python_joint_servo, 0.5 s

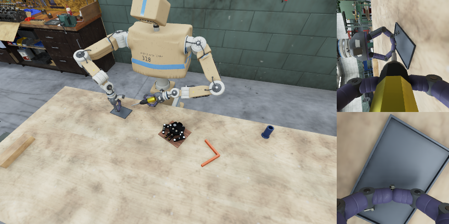R joints 83 40 -104 107 -68 -8 140, 340 -239 20, -3 11 -99, 96 27 0, 0, tips 0 -8 129, 0 5 130. L joints 47 38 -97 120 3 -15 45, 289 -35 107, 24 -91 -33, -8 32 -94, 28, tips 0 24 130, 0 -20 130. Torso joints 474. Base. Camera 1049 408 916, -64 -23 -73, -29 96 -5
right.servo_j([1.448, 0.692, -1.808, 1.868, -1.191, -0.134, 2.440])
right.gripper.move(0.000)
right.move_thumb(0.000, -0.008, 0.129)
right.move_index(0.000, 0.005, 0.130)
left.servo_j([0.828, 0.672, -1.695, 2.088, 0.048, -0.258, 0.781])
left.gripper.move(0.028)
left.move_thumb(0.000, 0.024, 0.130)
left.move_index(0.000, -0.020, 0.130)
torso.move(0.474)
base.move(0.000, 0.000, 0.000)

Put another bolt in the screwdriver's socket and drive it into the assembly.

right.servo_j([1.392, 0.819, -1.767, 1.801, -1.065, 0.022, 2.243])
right.move_thumb(0.000, -0.005, 0.127)
right.move_index(0.000, 0.001, 0.128)
left.servo_j([0.810, 0.423, -1.675, 1.816, 0.026, -0.231, 0.804])
left.gripper.move(0.013)
left.move_thumb(0.000, 0.007, 0.121)
left.move_index(0.000, 0.003, 0.116)
torso.move(0.475)
